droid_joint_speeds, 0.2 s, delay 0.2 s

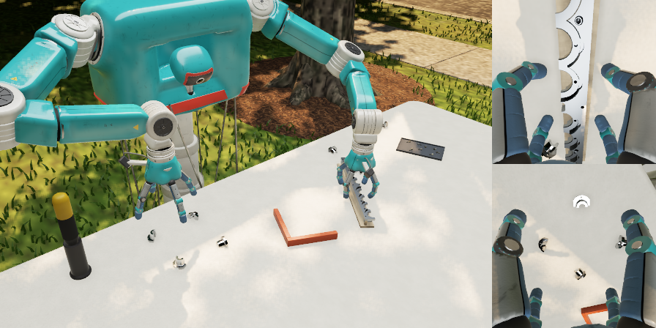R joints 64 61 -79 128 72 -79 -8, 331 -221 129, 0 0 -100, 0 100 0, 126, tips 0 -73 123, 72 0 123, 0 72 123, -72 0 123. L joints 45 49 -59 85 -114 77 -42, 470 313 20, 0 0 -100, 14 -99 0, 83, tips 0 48 124, 48 0 123, 0 -48 123, -48 0 123. Torso joints 484. Base. Camera 1072 -571 734, -67 53 -53, 62 79 0

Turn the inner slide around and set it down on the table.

[0.00, 0.00, 0.00, 0.00, 0.00, 0.00, 0.00, 0.00, 0.000, 0.000, 0.000, 0.000, 0.000, 0.000, 0.000, 0.000, 0.000, 0.000, 0.000, 0.000, -0.03, -0.01, -0.01, 0.02, -0.07, -0.06, 0.03, 0.34, 0.000, 0.000, 0.000, 0.000, 0.000, 0.000, 0.000, 0.000, 0.000, 0.000, 0.000, 0.000, 0.000, 0.000, 0.000, 0.00]
